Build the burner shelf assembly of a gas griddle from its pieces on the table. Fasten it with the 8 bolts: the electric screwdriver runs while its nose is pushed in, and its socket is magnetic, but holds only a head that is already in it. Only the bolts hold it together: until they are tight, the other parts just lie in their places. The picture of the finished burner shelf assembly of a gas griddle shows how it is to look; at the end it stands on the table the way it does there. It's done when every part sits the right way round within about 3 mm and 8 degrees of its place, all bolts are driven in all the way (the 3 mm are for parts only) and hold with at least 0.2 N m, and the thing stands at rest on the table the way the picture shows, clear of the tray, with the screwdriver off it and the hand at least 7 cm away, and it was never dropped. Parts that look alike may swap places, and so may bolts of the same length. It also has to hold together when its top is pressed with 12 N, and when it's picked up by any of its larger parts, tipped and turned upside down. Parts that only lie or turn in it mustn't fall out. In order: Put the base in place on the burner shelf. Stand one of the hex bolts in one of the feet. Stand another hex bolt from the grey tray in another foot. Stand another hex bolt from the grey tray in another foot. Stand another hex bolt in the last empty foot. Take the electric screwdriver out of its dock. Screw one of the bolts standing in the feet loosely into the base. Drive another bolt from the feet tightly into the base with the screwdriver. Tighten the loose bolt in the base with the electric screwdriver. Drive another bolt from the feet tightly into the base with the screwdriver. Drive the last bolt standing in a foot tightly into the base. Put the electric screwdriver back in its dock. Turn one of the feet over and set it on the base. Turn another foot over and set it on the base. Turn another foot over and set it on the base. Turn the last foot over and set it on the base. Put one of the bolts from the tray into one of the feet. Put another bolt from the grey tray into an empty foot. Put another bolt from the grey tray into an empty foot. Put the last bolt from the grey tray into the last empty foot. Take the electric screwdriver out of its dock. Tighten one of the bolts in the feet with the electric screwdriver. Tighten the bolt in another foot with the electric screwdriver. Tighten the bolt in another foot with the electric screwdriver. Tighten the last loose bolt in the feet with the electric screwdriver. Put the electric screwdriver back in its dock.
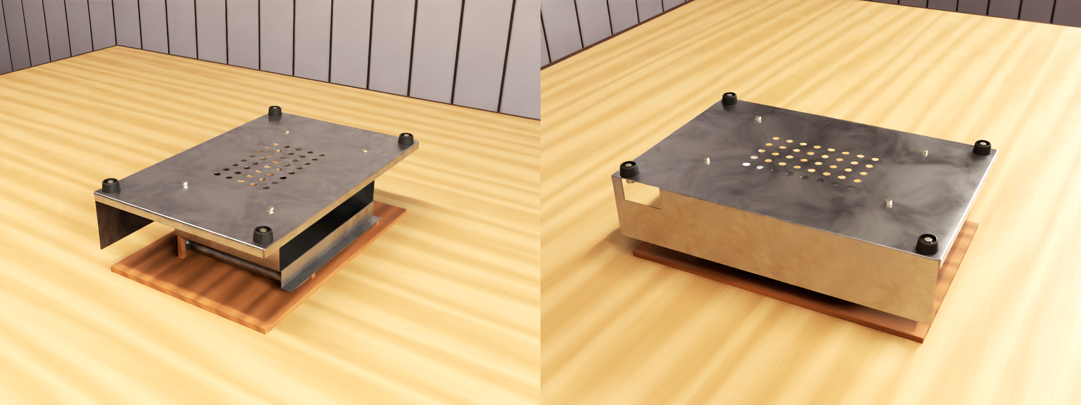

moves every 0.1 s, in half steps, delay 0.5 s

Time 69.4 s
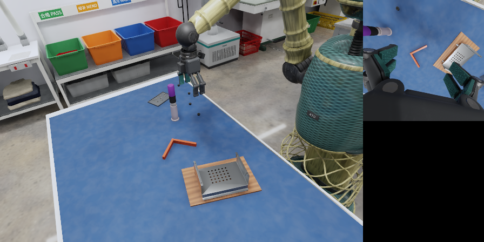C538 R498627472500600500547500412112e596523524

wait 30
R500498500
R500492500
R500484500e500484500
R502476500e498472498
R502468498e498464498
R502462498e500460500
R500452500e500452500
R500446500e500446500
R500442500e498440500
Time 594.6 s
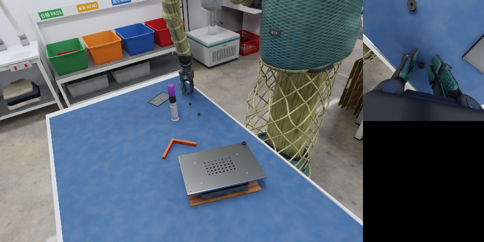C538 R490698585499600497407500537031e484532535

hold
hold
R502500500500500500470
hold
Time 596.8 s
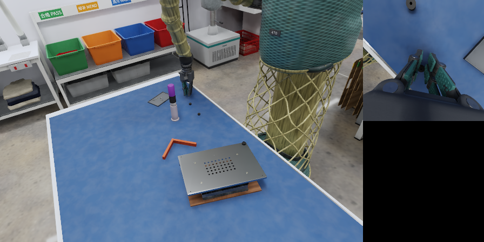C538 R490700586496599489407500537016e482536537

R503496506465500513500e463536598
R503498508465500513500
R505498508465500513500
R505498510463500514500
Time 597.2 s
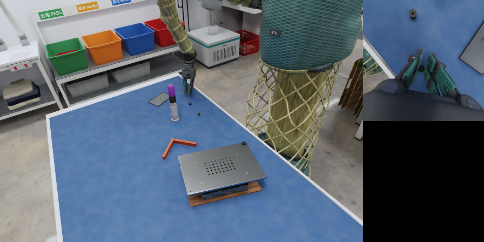C538 R491698587487593467407500537016e475539551

R503498508463500514500e484552602
R505500508463500514500
R505500508465500513500
R505500508465500513500
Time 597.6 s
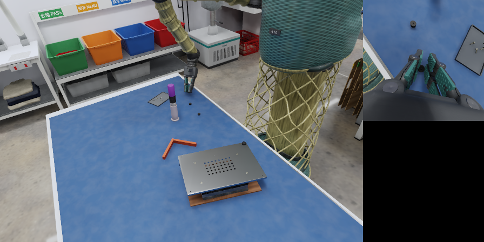C538 R492697588478580444407500537016e467545572

R503502508463500516500e502564584
R503502508465500515500
R505502508469500511500
R503502506473500511500
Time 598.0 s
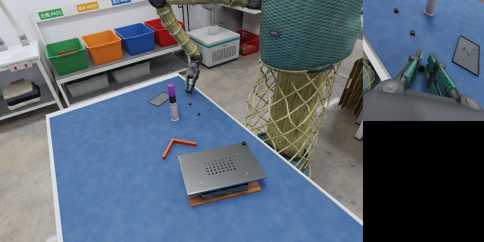C538 R492697590470560426407500537016e463556594

R504504504483500508500e507538531
R502502502492500503515
R502502498498500500512
R502502500
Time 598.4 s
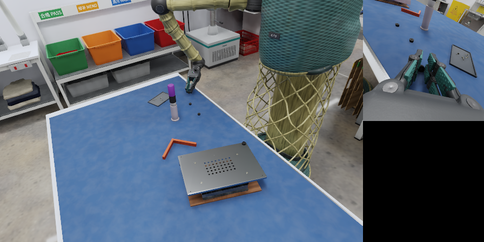C538 R493697592465533413407500537016e464572615

hold
hold
hold
hold
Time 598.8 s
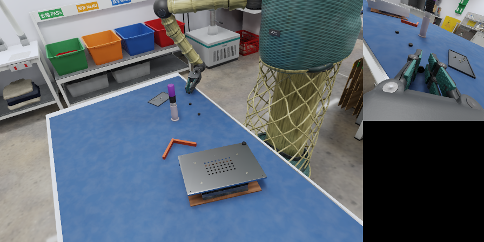C538 R493698592464524410407500537030e465576620

hold
hold
hold
hold
hold
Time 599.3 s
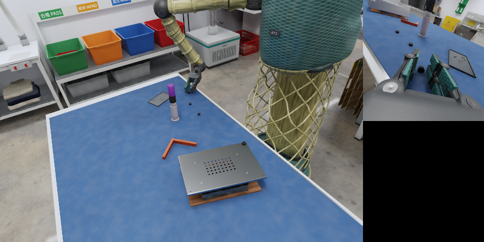C538 R493698592464525410407500537028e465577620

R500498496510500497500
R499498492523500492500
R499496488529500489500
R499496490531500487500e491444429
R497498492531500487500
R497498490531500487500
R497500492533500487500
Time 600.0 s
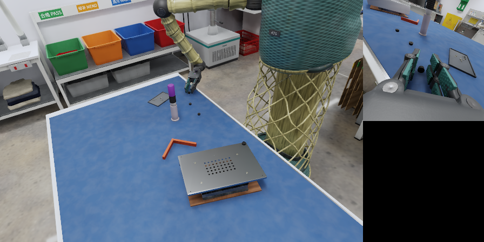C538 R493698592464530412407500537028e465575619

R497498488531498489500e505448411
R497500488531500489500
R497500490531500489504
R497498490531500487500
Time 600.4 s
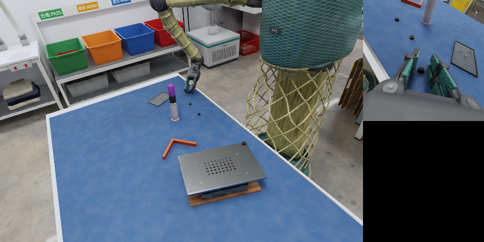C538 R492698590468552421407500537028e463563605

R497502492533500487500e524460399
R497502490533500489500
R497502490533500489500
R499502490531500487500
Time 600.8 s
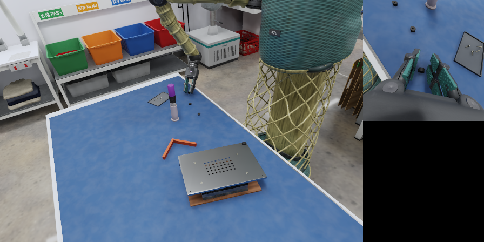C538 R492698588474572435407500537028e464553587

R499504492531500487500
R499504494531500489500
R499504492531500489500
R499506492533500487500
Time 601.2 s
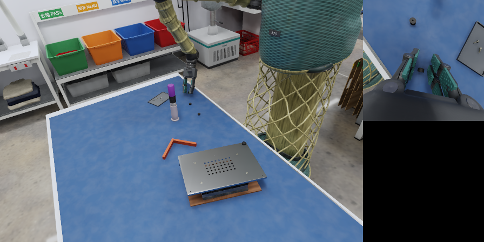C538 R491698587482587454407500537032e468544567

R499506494533500487500
R498506496531498487500
R498508496531498487500
R500506496521500492500
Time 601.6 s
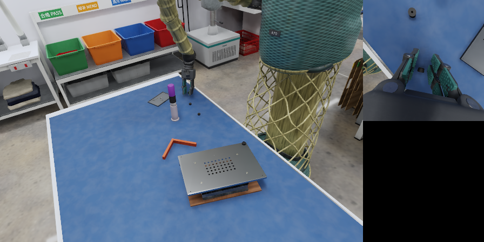C538 R490699586490596475407500537032e475538549

hold
R500498498502500500500
R500498500
hold
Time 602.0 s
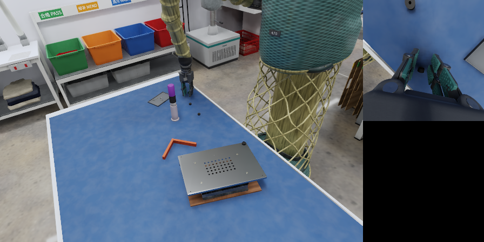C538 R490701585501600501407501537032e483534535

hold
hold
hold
hold
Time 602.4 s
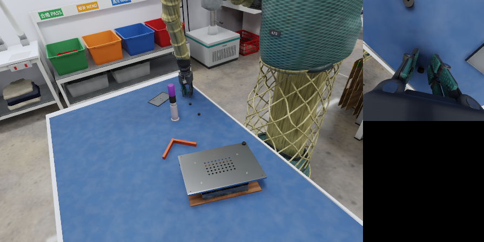C538 R490701585502600505407500537032e484533534

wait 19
R500502500
R500502500500500500468
hold
hold
hold
hold
hold
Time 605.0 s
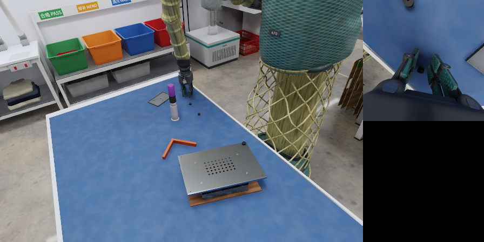C538 R490701585502600505407500537032e484534534

hold
hold
hold
hold
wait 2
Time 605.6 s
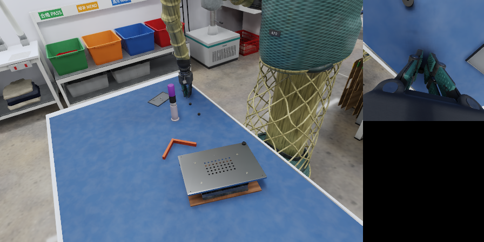C538 R490701585502600505407500537015e484534534

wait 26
R500494500
R500474500
R502450498498500500500
R501428494496500502500
R500412484490500503500
R501408466482500506500
R499416450473500511500
R499430430463500514500
R499444412455500516500
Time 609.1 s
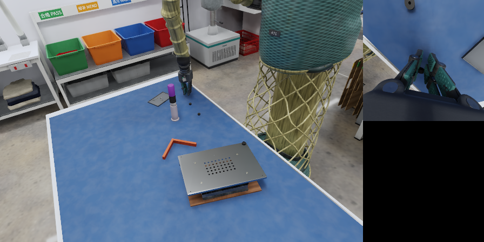C538 R490696585502600504407500537015e485527536

R499462404451500517500
R496472398450500519500
R496478394448500519500
R498478394448498521500
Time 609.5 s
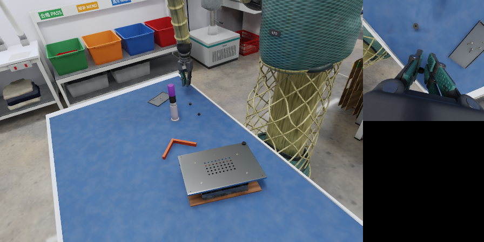C538 R490675576495599488407500537015e494502544

R498480394448498521500
R498482394446500521500
R498486394446500519500e443580534
R498490394446498519500
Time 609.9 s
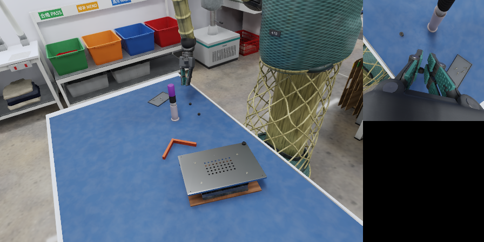C538 R489667558484590460407500537015e493500548

R498492394446498519500
R498494394448498519500e457608510
R498496398450498519500
R500500396455498516500e478604480
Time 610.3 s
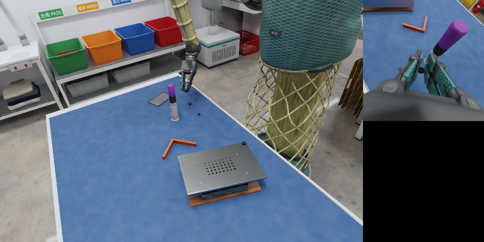C538 R489663534472566430407500537015e485508555

R500504396465498513500
R498508396477498508500e502560458
R498508398486498503500
R496506398494498503500e517518450
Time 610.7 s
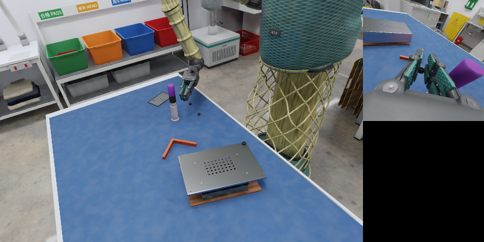C538 R487660511466530411407500536015e475527559

R496506396
R498504396
R498506396502498500500e523504449
R496508398
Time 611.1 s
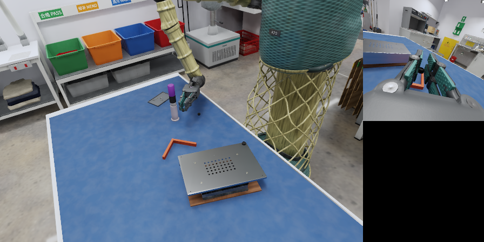C538 R487661488466502406406500534015e472545553

R496510396e525512449
R496512398
R496518402
R496528416500498498500e522534456
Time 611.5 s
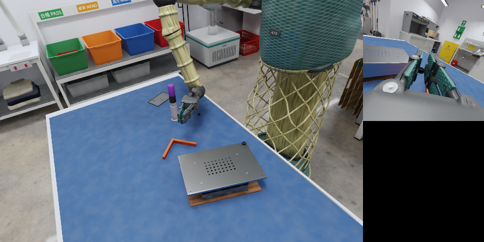C538 R485662466467499406406500533015e476548543

R498540440
R498544464502500500500
R500542484
R499530492
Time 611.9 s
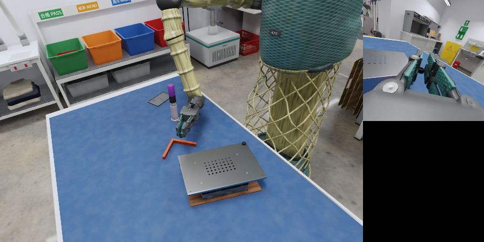C538 R484664441468499405405500532015e482552530

hold
R502504498
hold
hold
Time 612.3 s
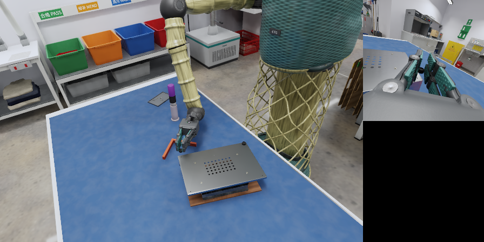C538 R483671430469499405405500531015e485559524

hold
hold
hold
hold
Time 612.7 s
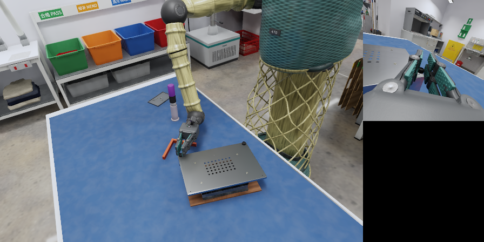C538 R483675429469500405405500531015e485562524

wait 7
R500502500
R500504500
R502506502
R502504502
R500502500
hold
hold
hold
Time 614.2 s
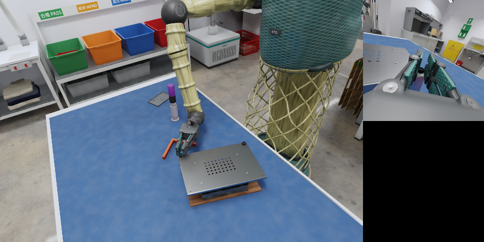C538 R483675429469500405405500531015e485563524

R502500500
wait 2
R500500500
R500504500500500502500
hold
R500502500500500500517
hold
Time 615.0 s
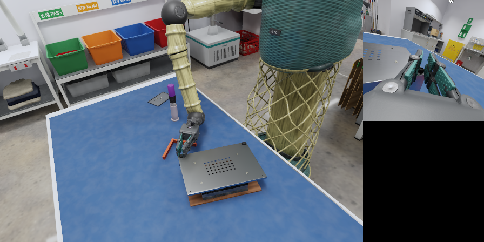C538 R483676429469500405405500531015e485564523

hold
hold
R502498500
hold
hold
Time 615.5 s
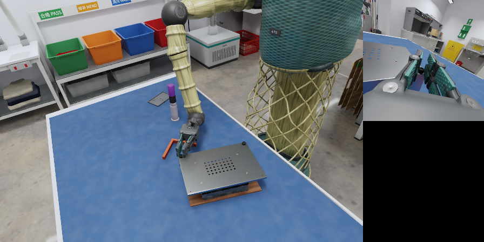C538 R483677429469500405405500531020e485565523

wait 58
R500496502
R503480508
R506462520502500500505e497458508
R512454543506498499500
R516456565512498497500
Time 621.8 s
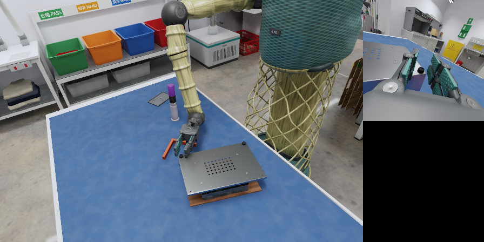C538 R483677429469500405405500531032e485564523

R518470585523496494500e491410535
R521490594535492491500
R522504598543490488500e511398527
R522512600551490485500
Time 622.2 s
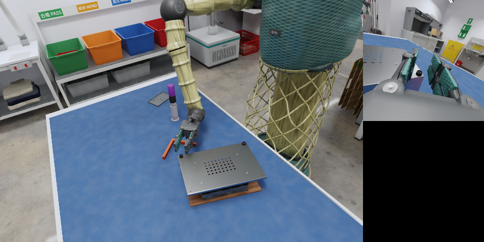C538 R484671432469501405405500531038e485560524

R520516601555490487500
R520518603555490489500
R522520602555490489500
R522520602557490488500
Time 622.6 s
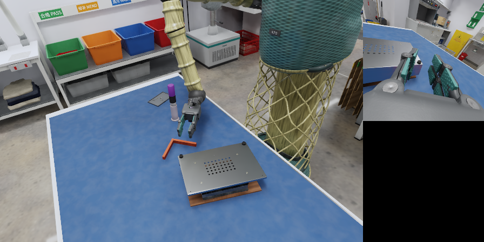C538 R489667451473522406404499527037e483541531

R522522600559490490500
R522522600560488492500
R524524600560488492500
R522526598560490494500
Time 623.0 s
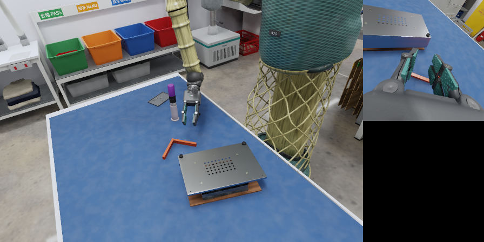C538 R494671476485562423402499519037e491516535

R522530598558490496500
R524536596554490497500
R521546588542494498500
R515554573528496499500
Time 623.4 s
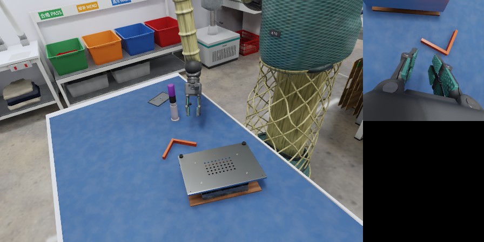C538 R499675495494587450401500511037e498506532

R510558545516498498500
R506558522
R503548508e497552468
R500534500502500502500
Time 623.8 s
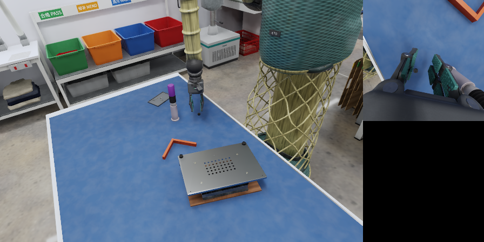C538 R504682516499599487400500504037e507504523

R500518498
Re498506498
hold
hold
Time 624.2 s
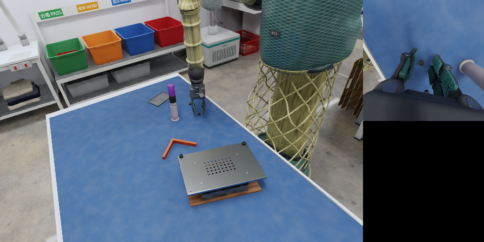C538 R506694525501600496400501503037e508516513

hold
hold
hold
hold
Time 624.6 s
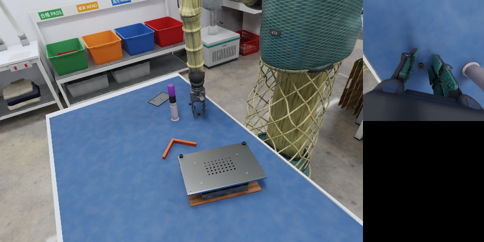C538 R505697524500600497400500503037e508521510

hold
hold
hold
hold
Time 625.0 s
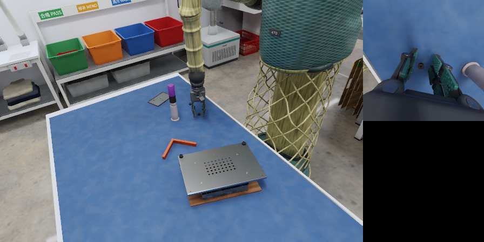C538 R505697524500600497400500503037e508521510

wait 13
R502500500500500500493
R502504500
R502510500
R500512500
R500510500
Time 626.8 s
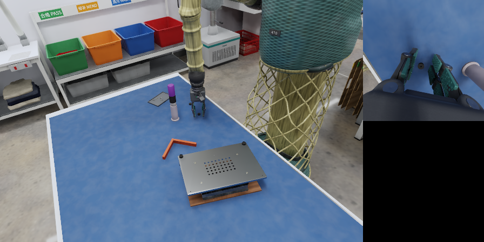C538 R505697524500600497400500503037e508521510

R500510500
R502510500
hold
hold
